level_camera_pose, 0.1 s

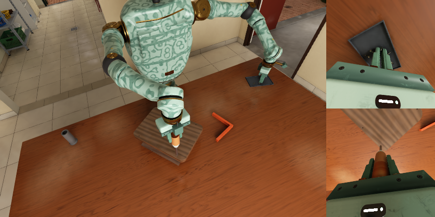R -22 587 364, 0 100 0, 90 0 43, 34. L 557 825 901, 0 100 0, -60 0 -80, 7. Base. Camera 840, -9 75 65, 99 11 0
R494647341500600500590500543034 L639706475500600500440500420007 B500500500

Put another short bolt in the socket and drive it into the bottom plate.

R495647341500600500590500543024 L639707475500600500440500420008
